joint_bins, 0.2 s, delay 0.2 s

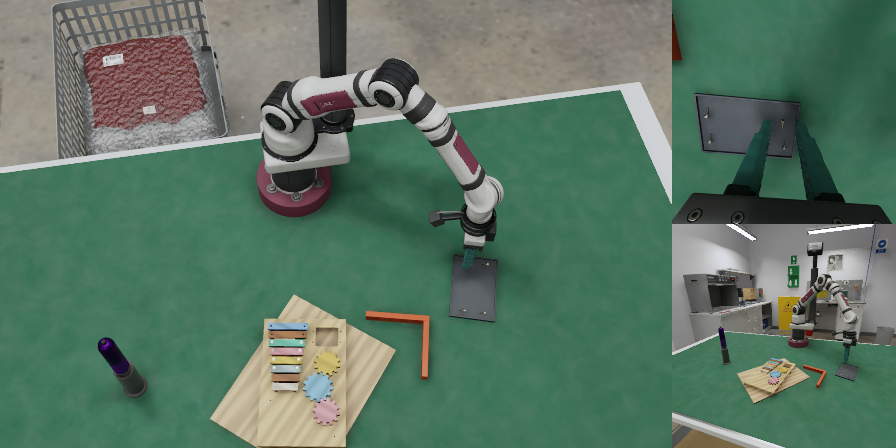R joints -52 43 98 -12 45 -33, 265 338 45, 0 1 -100, -95 30 0, 30. Camera 978 -49 1504, -50 7 -87, 16 99 -1

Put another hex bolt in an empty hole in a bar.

129 131 131 136 117 124 66
